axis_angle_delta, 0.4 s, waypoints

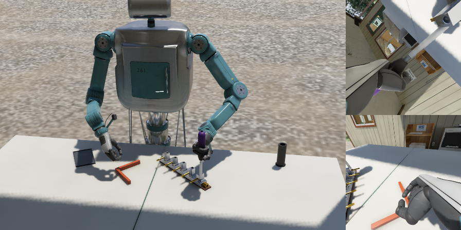R 440 -82 837, -19 62 -76, 98 6 -20, 2, tips 18 35 107, 18 59 108, 7 43 74. L 564 339 952, 81 59 2, -58 80 -12, 0, tips 35 -64 103, 20 -37 68, 5 -37 67. Base. Camera 2022 437 1841, -89 -15 -43, -16 99 -2

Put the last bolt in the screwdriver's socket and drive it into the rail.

right position: 0.0 0.0 0.0; gripper: 0.2; thumb: 0.0 0.0 0.0; index: 0.0 0.0 0.0; middle: 0.0 0.0 0.0
left position: 0.0 0.0 -0.2; rotation: -0.60 0.80 0.10 0.4; thumb: -0.1 -0.2 -0.1; index: 0.1 -0.8 -1.2; middle: 0.1 -1.0 -1.1
